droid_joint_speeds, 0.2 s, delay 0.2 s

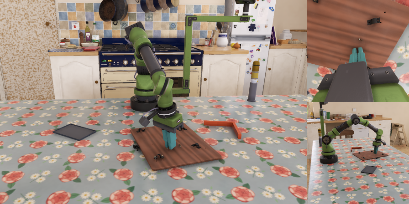R joints 16 52 29 78 -35 74 -138, 487 52 29, -13 16 -98, 77 64 0, 6. Camera 1259 -83 433, -95 9 -31, 9 100 1

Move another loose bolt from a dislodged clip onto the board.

[0.00, 0.02, 0.00, 0.00, 0.00, -0.02, 0.01, 1.00]
